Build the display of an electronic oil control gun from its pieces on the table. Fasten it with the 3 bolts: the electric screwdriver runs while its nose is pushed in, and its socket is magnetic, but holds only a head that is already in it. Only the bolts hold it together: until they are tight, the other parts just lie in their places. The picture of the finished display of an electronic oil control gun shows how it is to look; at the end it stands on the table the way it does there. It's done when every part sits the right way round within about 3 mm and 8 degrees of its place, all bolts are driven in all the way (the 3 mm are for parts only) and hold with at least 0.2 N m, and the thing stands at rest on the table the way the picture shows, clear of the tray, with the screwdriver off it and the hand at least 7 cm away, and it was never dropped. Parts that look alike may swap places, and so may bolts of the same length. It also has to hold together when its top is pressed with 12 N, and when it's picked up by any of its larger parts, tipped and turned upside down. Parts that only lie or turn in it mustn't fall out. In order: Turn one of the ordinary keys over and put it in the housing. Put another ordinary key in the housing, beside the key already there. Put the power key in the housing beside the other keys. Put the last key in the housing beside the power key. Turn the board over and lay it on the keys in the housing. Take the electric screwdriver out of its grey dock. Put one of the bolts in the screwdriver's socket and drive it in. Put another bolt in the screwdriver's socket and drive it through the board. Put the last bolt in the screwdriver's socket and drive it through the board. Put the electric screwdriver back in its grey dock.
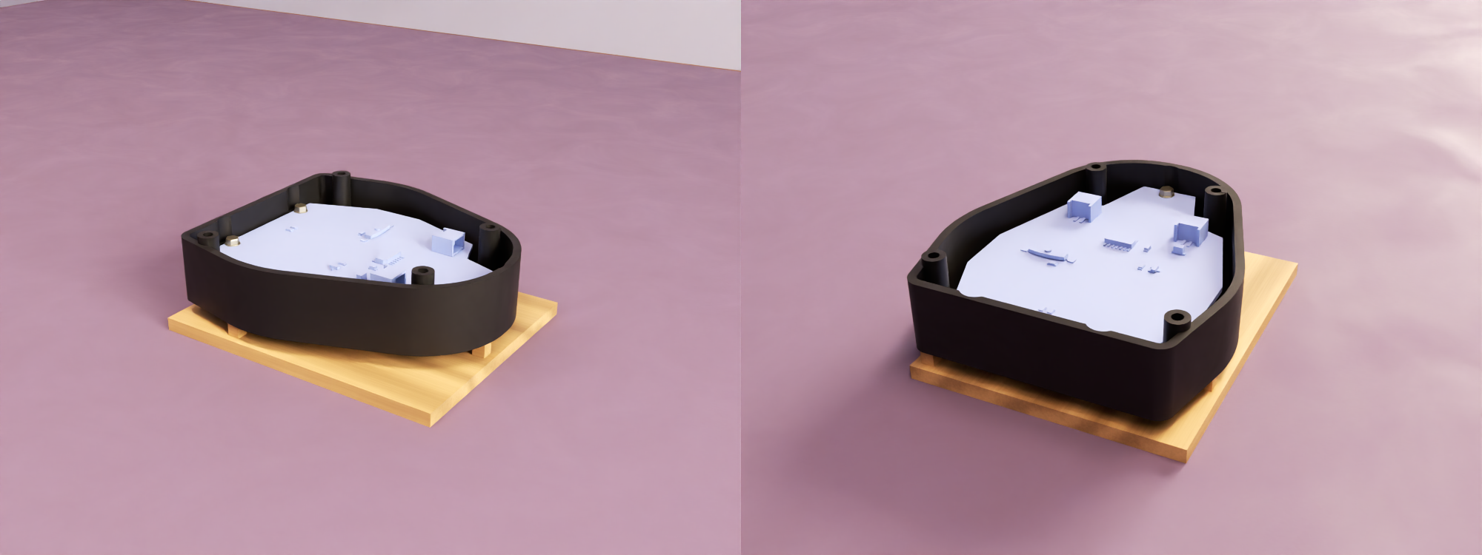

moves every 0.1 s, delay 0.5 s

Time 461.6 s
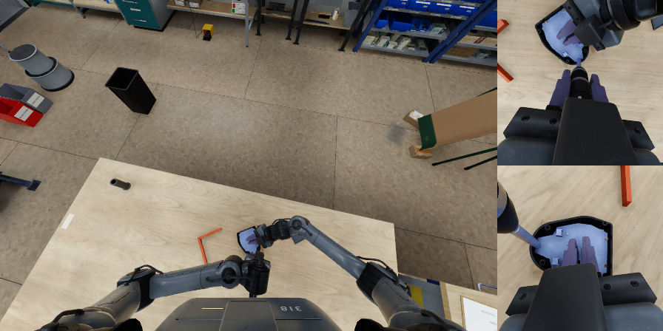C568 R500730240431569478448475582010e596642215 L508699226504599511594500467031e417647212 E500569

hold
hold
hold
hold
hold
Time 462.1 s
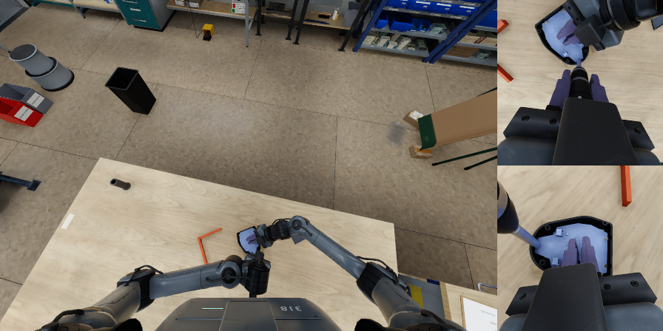C568 R500730240431569478448475582010e596642215 L508699226504599511594500467031e417647212 E500569

hold
hold
hold
hold
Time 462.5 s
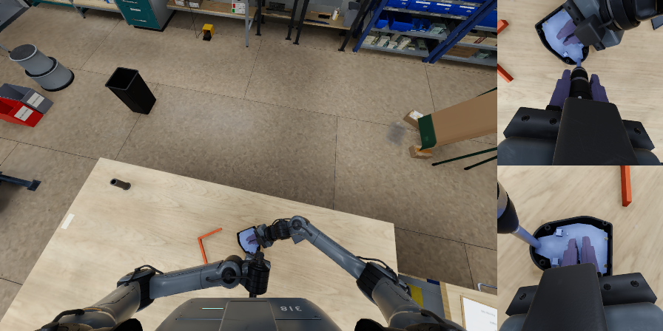C568 R500730240431569478448475582010e596642215 L508699226504599511594500467031e417647212 E500569

hold
hold
hold
hold
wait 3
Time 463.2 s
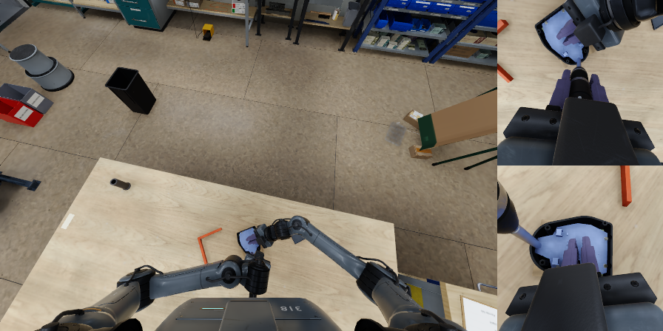C568 R500730240431569478448475582010e596642215 L508699226504599511594500467031e417647212 E500569

hold
hold
hold
hold
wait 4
